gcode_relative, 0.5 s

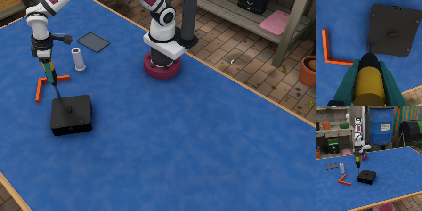R 462 -138 187, 8 -6 -100, 59 80 0, 36. Camera 776 697 961, -47 -44 -77, -68 73 0

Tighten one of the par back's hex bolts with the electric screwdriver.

G91 G1 X0.2 Y-0.9 Z-1.3 A0.0 B0.0 C0.0 S0.0
